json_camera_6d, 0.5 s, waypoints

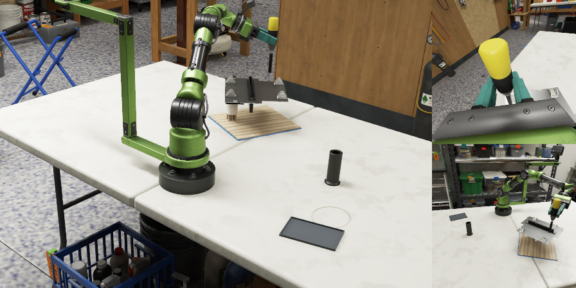R 205 -381 2130, 90 39 18, -1 42 -91, 35. Camera 1618, 3 -90 -43
{"arm": {"position": [0.205, -0.381, 2.130], "rotation": [0.429, -0.817, -0.385, -0.008, 0.423, -0.906], "gripper": 0.035}}

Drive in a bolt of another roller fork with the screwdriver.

{"arm": {"position": [0.252, -0.366, 2.125], "rotation": [0.426, -0.818, -0.386, -0.007, 0.424, -0.906], "gripper": 0.025}}
